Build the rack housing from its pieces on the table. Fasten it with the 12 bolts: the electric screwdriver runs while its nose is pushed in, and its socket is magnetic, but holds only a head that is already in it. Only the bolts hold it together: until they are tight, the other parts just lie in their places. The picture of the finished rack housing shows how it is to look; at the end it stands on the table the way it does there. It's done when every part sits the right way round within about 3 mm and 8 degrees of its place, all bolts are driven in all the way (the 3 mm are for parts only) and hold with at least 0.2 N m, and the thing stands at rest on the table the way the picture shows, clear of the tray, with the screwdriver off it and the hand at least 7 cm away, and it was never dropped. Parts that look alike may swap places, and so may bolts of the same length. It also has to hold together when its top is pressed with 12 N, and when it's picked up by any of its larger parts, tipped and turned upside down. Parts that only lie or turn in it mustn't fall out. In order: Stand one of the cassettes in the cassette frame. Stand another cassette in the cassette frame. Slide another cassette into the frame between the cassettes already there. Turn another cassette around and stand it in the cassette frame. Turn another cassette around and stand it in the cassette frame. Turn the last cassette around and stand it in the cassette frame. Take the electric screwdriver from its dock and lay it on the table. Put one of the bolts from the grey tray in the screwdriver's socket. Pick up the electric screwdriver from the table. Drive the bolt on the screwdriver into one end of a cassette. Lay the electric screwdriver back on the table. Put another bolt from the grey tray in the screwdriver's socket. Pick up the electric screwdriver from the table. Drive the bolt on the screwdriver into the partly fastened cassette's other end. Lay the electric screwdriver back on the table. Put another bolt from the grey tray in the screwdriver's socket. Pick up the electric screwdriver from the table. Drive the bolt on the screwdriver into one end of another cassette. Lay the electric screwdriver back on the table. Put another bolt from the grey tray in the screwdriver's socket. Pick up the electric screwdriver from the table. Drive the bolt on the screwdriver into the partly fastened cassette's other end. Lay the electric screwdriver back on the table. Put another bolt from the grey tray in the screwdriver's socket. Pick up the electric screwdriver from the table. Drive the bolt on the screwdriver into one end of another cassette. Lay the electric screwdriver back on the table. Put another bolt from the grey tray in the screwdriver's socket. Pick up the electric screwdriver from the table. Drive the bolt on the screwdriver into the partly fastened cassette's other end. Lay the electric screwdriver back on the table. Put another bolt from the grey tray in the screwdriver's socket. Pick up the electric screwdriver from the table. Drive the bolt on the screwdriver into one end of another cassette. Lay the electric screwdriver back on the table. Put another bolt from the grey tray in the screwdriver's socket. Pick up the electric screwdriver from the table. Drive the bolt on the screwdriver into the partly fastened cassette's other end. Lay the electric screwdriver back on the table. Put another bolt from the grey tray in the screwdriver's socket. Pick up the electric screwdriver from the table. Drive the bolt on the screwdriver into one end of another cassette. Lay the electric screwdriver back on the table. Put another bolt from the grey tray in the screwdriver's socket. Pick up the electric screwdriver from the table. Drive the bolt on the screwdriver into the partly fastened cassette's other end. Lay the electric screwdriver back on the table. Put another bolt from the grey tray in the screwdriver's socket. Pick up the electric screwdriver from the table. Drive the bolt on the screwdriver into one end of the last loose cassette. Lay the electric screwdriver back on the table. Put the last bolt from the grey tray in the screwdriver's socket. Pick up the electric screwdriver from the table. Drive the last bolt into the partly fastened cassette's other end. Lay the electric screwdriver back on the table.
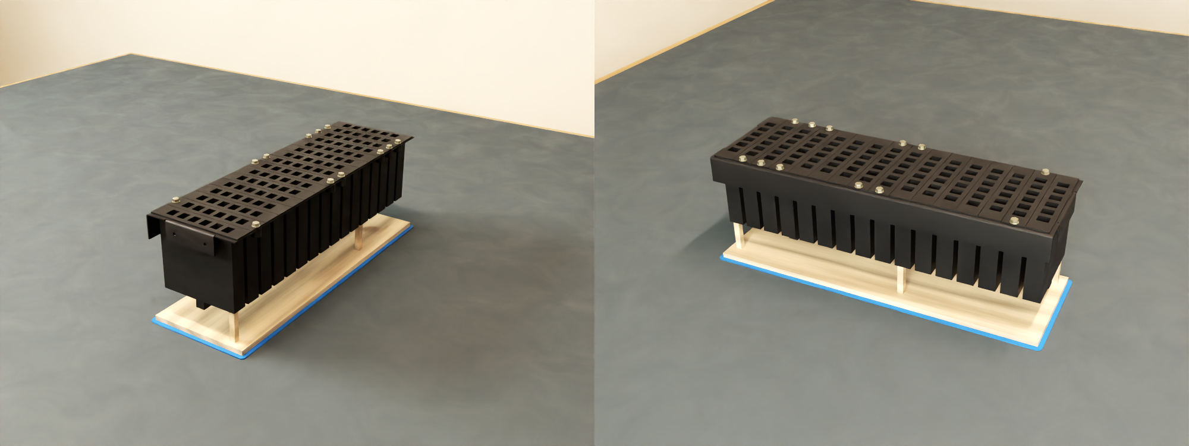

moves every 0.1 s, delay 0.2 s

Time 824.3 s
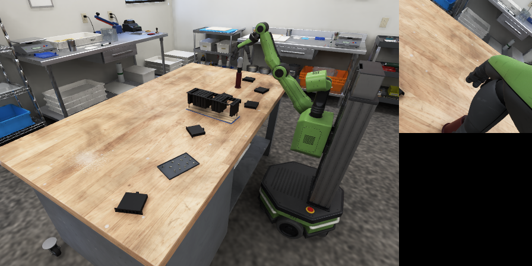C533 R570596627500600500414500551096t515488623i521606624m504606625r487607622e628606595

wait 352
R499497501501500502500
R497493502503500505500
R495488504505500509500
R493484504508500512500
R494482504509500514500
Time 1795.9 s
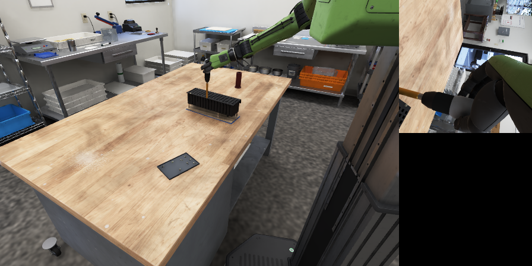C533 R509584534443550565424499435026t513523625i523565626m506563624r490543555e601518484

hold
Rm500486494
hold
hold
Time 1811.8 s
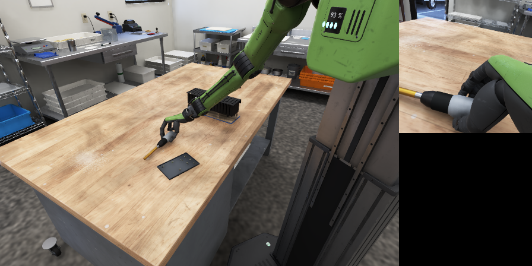C533 R460646469466588467414485549027t515523624i524565626m506564625r490543555e544556454

hold
hold
hold
hold
hold
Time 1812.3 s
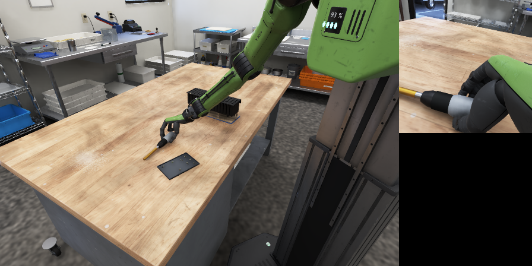C533 R460647469466588467414485550026t515523624i524566626m506564625r490543555e543557453

Rt502521494
Rt501510498i499494499m500497499
Rt500499500i500501500m500501500
Rt500498500i500501500m500502500
Rt500497500i500502500m500502500
Rt500496500i500503500m500503500
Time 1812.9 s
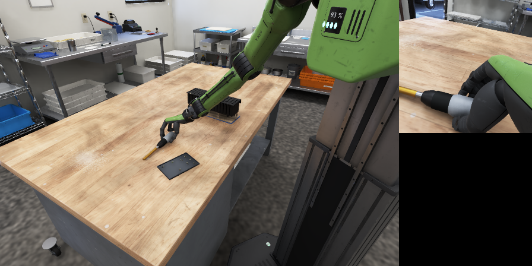C533 R460647469466588467414485550029t516522624i524567626m506565626r490543555e543557453

Rt500495500i500506499m500506500r500498502
Rt499496500i500504499r500497506
Rr500497507
Rr500499508
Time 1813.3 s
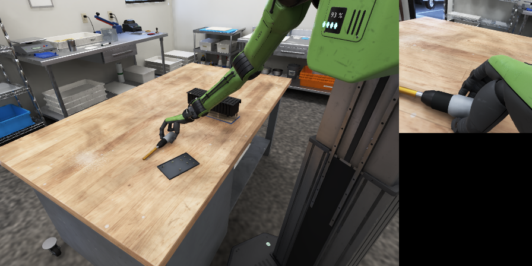C533 R460647469466588467414485550037t516519624i524572626m506570626r490542556e543557453

Rt499497500i500501500m500502500r500500507
R500500499t499496500i500502500m500503500r500501506
R500499499r500501505
R499498498t500497500i500504500m500505500
